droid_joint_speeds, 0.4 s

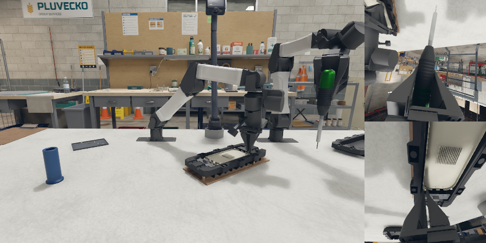R joints 54 49 49 82 75 -89, 333 82 54, -21 15 -97, -60 -80 1, 6. L joints -12 -9 95 54 48 -39, 405 275 254, 60 -56 -57, 68 73 0, 35. Camera 1019 -143 312, -97 -3 -22, -3 100 0

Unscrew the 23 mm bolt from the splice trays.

[0.00, 0.00, 0.00, 0.00, 0.00, 0.00, 1.00, 0.00, 0.00, 0.00, 0.00, 0.00, 0.00, 0.67]
